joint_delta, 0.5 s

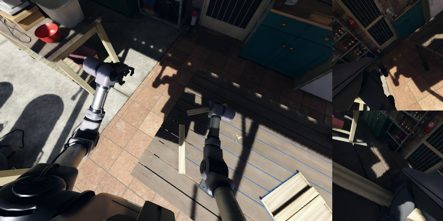R joints 28 -7 57 8 -50 -24, 627 -167 768, 0 1 -100, 93 38 0, 30, tips 16 15 108, 24 77 110, 5 44 74, -11 40 66, -27 37 59. L joints 18 28 107 32 -85 -1, 546 384 988, 0 0 -100, -98 18 0, 30, tips 15 -16 109, 24 -77 110, 5 -44 74, -11 -40 66, -27 -38 60. Torso joints 578. Base. Head 20 69. Camera 213 19 1586, 34 12 -93, 33 -94 0

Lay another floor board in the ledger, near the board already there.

R502500490501509499501t500500500i500500500m500500500r500500500l500500500 L500500500500500500499t500500500i500500500m500500500r500500500l500499500 B500500500
